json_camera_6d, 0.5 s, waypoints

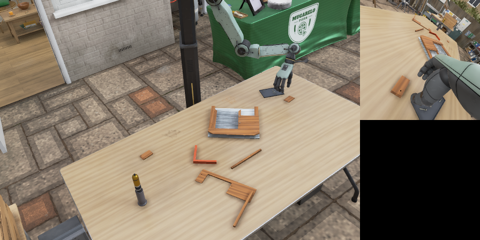R 715 -220 2156, 16 79 59, -74 49 -47, 58, tips 19 18 149, 27 94 150, 5 95 150, -16 95 146. Base. Camera 1331, -10 -77 -63
{"arm": {"position": [0.715, -0.220, 2.156], "rotation": [0.657, 0.360, -0.663, -0.738, 0.489, -0.466], "gripper": 0.058, "thumb": [0.019, 0.018, 0.149], "index": [0.027, 0.094, 0.150], "middle": [0.005, 0.095, 0.150], "ring": [-0.016, 0.095, 0.146]}, "base": [0.000, 0.000, 0.000]}

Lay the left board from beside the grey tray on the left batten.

{"arm": {"position": [0.744, -0.172, 2.152], "rotation": [0.645, 0.429, -0.633, -0.758, 0.464, -0.459], "gripper": 0.057, "thumb": [0.020, 0.018, 0.149], "index": [0.027, 0.094, 0.150], "middle": [0.005, 0.094, 0.150], "ring": [-0.016, 0.096, 0.146]}, "base": [0.000, 0.000, 0.000]}
